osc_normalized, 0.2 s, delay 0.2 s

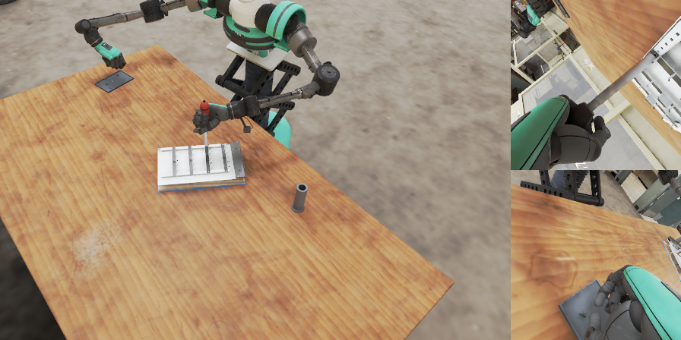R 545 -395 39, 4 2 -100, -46 89 0, 2, tips 17 34 106, 18 59 108, 6 43 74, -10 41 66, -21 39 60. L 694 266 165, 99 0 -11, 2 99 15, 0, tips 35 -64 103, 20 -38 68, 5 -36 68, -9 -32 63, -22 -31 61. Base. Camera 1405 1048 1115, -55 -39 -74, -63 77 6

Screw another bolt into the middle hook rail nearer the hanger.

[0.000, 0.000, 0.000, 0.000, 0.000, 0.000, 0.97, 0.000, 0.000, 0.000, 0.000, 0.000, 0.000, 0.000, 0.000, 0.000, 0.000, 0.000, 0.000, 0.000, 0.000, 0.000, 0.011, -0.005, 0.002, 0.000, 0.000, 0.000, 1.00, 0.000, 0.000, 0.000, 0.000, 0.000, 0.000, 0.000, 0.000, 0.000, 0.000, 0.000, 0.000, 0.000, 0.000, 0.000, 0.000, 0.000, 0.000]
